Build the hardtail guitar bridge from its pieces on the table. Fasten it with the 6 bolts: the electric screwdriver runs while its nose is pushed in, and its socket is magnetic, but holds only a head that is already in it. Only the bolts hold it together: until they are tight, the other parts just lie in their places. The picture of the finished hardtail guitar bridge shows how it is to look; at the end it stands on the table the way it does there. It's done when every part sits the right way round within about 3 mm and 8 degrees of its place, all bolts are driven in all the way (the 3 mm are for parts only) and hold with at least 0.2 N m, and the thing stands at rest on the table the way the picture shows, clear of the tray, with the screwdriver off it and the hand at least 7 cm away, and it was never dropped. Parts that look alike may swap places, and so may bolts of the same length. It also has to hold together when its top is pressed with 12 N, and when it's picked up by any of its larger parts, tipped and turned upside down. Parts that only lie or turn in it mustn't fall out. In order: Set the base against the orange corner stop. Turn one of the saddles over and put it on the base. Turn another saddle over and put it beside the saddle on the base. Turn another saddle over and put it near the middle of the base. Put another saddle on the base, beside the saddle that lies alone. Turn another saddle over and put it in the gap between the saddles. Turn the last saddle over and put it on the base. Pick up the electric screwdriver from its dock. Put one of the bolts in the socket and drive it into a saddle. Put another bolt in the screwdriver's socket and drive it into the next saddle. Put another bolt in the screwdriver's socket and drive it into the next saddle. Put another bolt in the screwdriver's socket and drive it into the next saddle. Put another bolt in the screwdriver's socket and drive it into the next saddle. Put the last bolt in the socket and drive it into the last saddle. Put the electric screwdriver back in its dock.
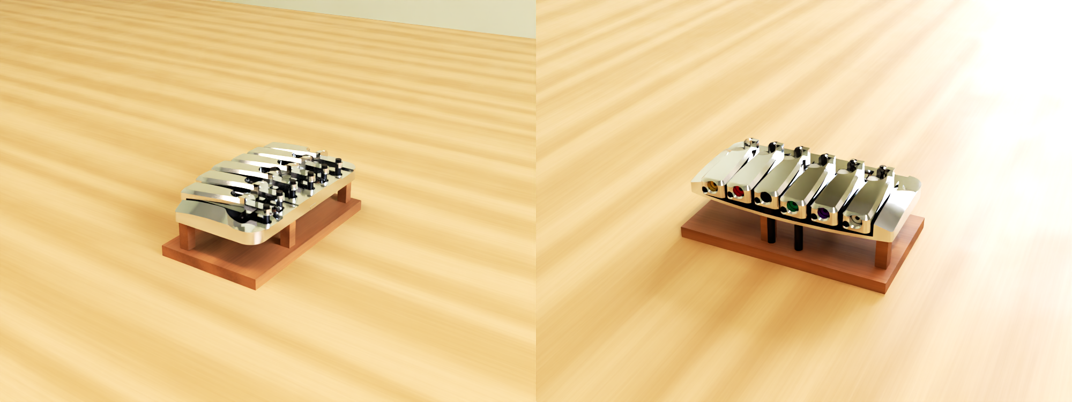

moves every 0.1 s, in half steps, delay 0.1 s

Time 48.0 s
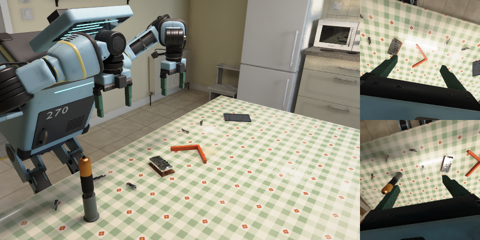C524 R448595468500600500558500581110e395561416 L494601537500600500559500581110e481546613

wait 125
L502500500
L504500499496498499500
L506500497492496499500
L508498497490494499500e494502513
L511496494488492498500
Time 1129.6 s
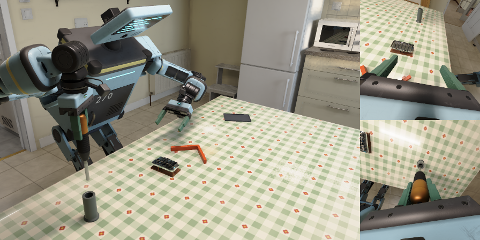C524 R433600425501600500491500400034e363573443 L489640533454550427416501554110e524623649

R500514500
R500504502
hold
hold
hold
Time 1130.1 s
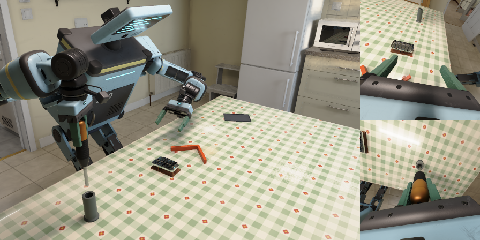C524 R433601425501600500490500400034e362574443 L489640533454550427416501554110e524623649

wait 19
R500500500
R500510500
R500526500e494502501
R502550502
R502568502
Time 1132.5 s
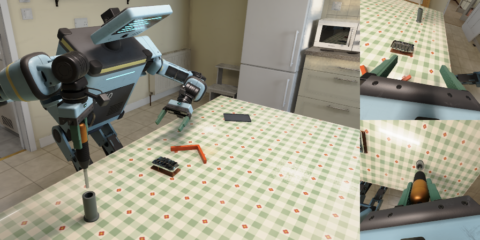C524 R433605425501600500490500400034e361575443 L489640533454550427416501554110e524623649

R502580500
R502580500
R500566502
R500548502
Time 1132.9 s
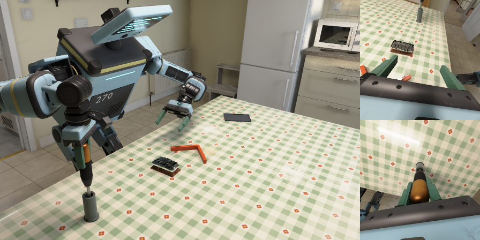C524 R433624426501600500490500400034e358580443 L489640533454550427416501554110e524623649

R500528500
R500516498
hold
hold
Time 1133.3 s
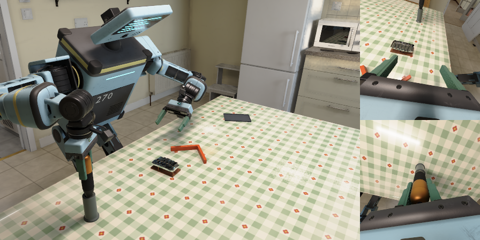C524 R433629425501600500490500400034e358582443 L489640533454550427416501554110e524623649

hold
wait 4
R500498502
R500502500
R500504500
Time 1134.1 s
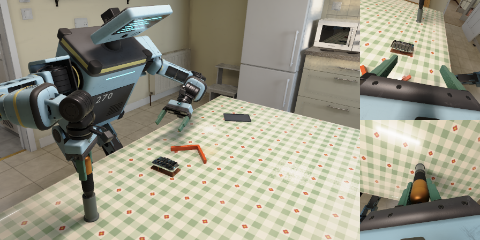C524 R434629425501600500490500400034e358582443 L489640533454550427416501554110e524623649

R500504500
R500504500
R500496500
hold
